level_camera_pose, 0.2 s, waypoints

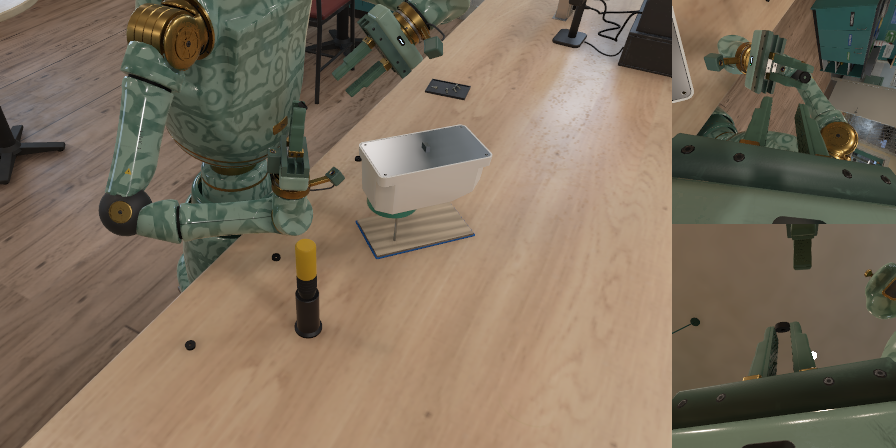R -57 485 826, 12 -99 9, -10 8 99, 16. L 22 454 875, -75 58 -32, -60 -80 -4, 28. Base. Camera 786, 1 66 75, 100 -1 0
R486621456512401509490508599016 L506613469425558468440420496028 B500500500

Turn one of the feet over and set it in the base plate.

R490621463522405522476516596000 L501613468422554468444417498028
